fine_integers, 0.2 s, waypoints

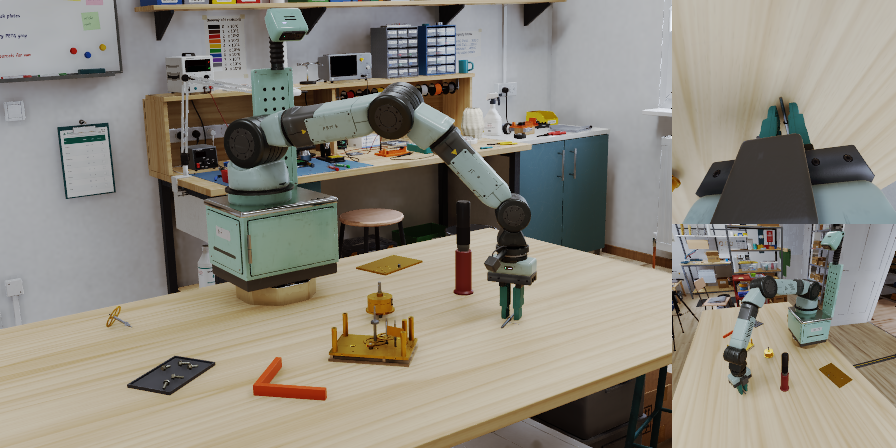R 486 317 14, 0 0 -100, 88 48 0, 16. Camera 1736 -913 624, -82 52 -23, 54 84 -4
48555,31656,1386,15964,27016,24,1622

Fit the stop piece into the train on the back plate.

48555,31656,1786,15967,27013,24,1622
